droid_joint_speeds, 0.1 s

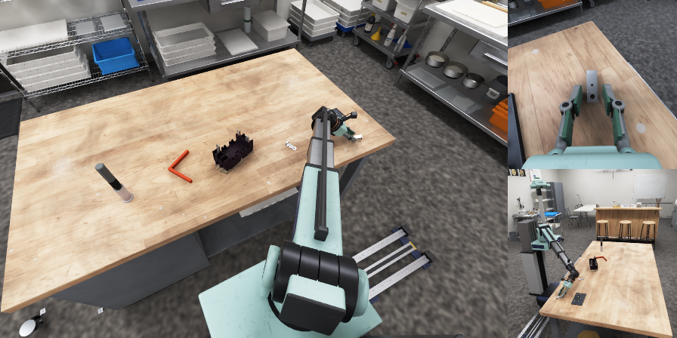R joints 42 71 169 173 -58 -66 -83, 540 -669 19, -35 -73 -59, -90 43 0, 34. Torso joints 680. Base. Camera 20 138 899, 52 -25 -82, -44 -90 0

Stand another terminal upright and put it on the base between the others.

[0.00, 0.00, 0.000, 0.000, 0.00, 0.00, 0.00, 1.00, 0.000, 0.000, 0.000, 0.00]
